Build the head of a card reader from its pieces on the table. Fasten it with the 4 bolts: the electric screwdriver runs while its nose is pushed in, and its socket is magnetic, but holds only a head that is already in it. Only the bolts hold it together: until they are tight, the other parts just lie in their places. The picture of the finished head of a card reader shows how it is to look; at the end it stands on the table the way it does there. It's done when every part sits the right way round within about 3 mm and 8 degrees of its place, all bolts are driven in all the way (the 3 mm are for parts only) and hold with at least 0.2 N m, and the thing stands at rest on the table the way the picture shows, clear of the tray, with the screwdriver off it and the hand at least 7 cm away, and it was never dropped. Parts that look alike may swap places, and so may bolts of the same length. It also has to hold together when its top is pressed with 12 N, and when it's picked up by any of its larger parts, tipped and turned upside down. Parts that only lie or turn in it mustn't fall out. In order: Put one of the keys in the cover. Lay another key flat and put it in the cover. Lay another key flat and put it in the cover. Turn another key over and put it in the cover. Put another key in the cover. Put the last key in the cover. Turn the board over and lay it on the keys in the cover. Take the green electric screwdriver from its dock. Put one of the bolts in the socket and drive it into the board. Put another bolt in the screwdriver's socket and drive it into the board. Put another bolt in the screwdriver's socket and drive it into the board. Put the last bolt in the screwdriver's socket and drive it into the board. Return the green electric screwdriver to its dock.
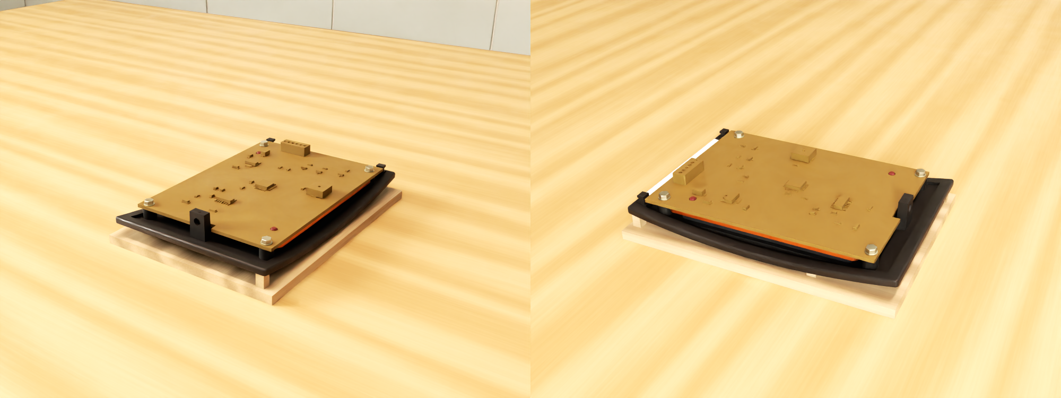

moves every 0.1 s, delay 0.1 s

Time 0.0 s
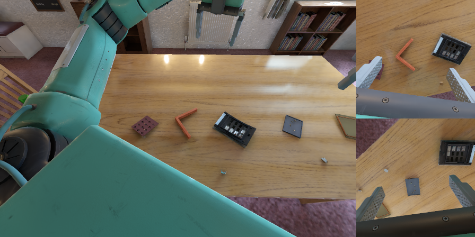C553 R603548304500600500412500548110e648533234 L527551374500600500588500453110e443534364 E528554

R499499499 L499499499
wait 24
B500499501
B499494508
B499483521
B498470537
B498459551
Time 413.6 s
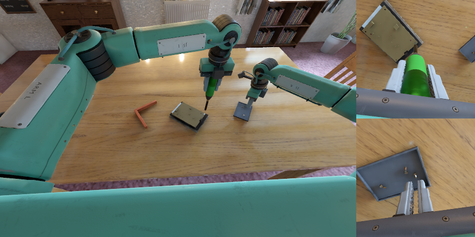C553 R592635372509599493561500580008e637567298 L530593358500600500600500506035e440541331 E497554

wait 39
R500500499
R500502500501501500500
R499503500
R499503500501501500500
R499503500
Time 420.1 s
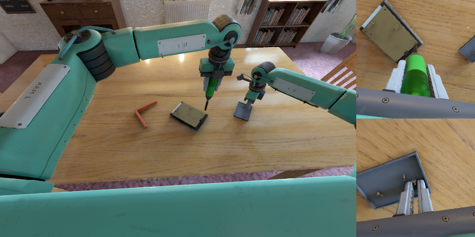C553 R592639373509599494561499579008e637569299 L530593358500600500600500506035e440541331 E497554

hold
R499498499500500500492
hold
hold
hold
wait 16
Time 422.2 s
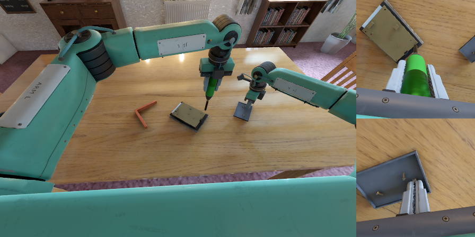C553 R592639373509599494562500579002e637569299 L530593358500600500600500506035e440541331 E497554

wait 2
R499498499
R499495499
R498491498501500501500
R497485498
R493481497503498504500
R487480495506496508500
R480482492509494513500
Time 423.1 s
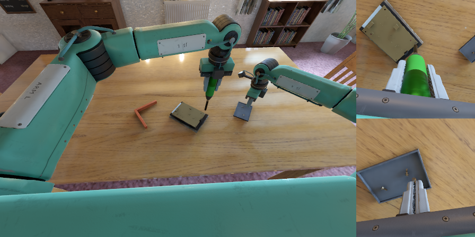C553 R590633372505600497560499580002e639566295 L530593358500600500600500506035e440541331 E497554

R473485489512492518500
R467489487513490523500
R463492486514489525500
R461494486514488527500 L500497499500499500500
R459495486513488528500 L504494498500495500500
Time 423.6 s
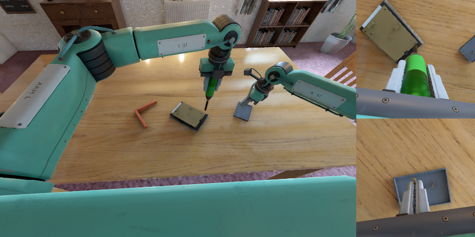C553 R574627367467593517546500589002e648567281 L530593358500600500600500506035e440541332 E497554

R458496486512488529500 L510489496500489500500
R459496484510488529500 L516483493500483500500
R461497484509488529500 L520480492500479500500
R464499485508489529500 L521480492501478500500
R467501486507490527500 L519483493501481500500
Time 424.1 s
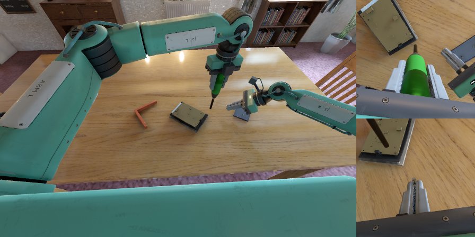C553 R554626359423560519524501597002e649575274 L537587356500600500595500532035e449537330 E497554

R472501487505492523500 L512488495500487499500
R478501489503494517500 L505493497500493499500
R486500493502496511500e493517502
R492500496501497506500
R498500498500499503500 L499498499500500500500
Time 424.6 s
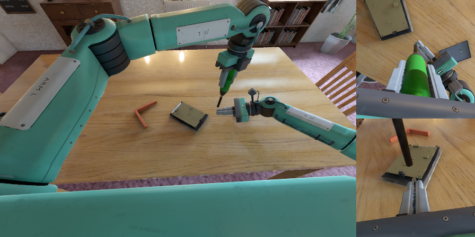C553 R543626354406531512513500599002e645585274 L542583355500600500588500548035e452535329 E497554

R499499499500500501500
hold
hold
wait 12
L499499499
L499501498
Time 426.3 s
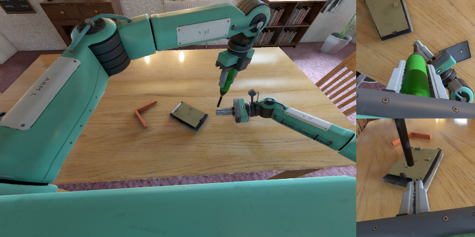C553 R542626354405530511512500599002e645586274 L542583355500600500588500548035e452535329 E497554

L498503498
L498503499
L499503499
L499503498
L499503498
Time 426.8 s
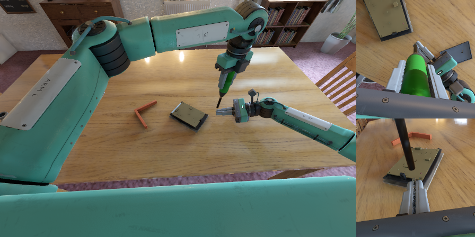C553 R542626354405530511512500599002e645586273 L542585355500600500588500548035e452536329 E497554

L499503498
L500503498
L500504498
L499504498
L498503498
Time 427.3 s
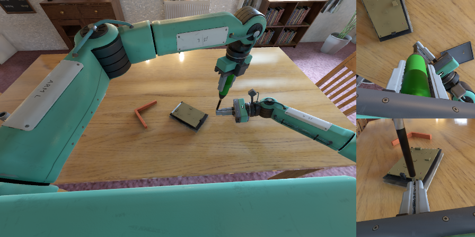C553 R542626354405530511512500599002e645586274 L542588354500600500588500548035e452538330 E497554

L498503499
L499503499
L499498499
hold
L499497498
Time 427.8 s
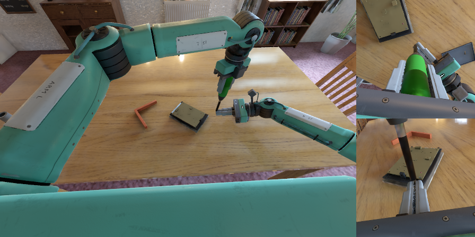C553 R542626354405530511512500599002e645586273 L542590354500600500588500548035e452539330 E497554

hold
hold
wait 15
L500498499
L500499499
L499499499
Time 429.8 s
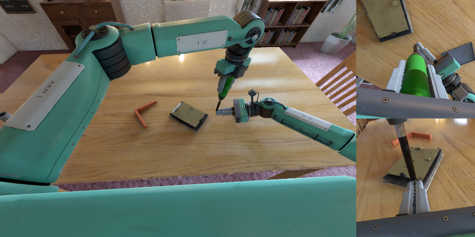C553 R542626354405530511512500599002e645586274 L542590354500600500588500548035e452539330 E497554

L499499499500502500500
L499499499500509500500
L499499499500516500500
L499498499500519499500
L499498499500519499500
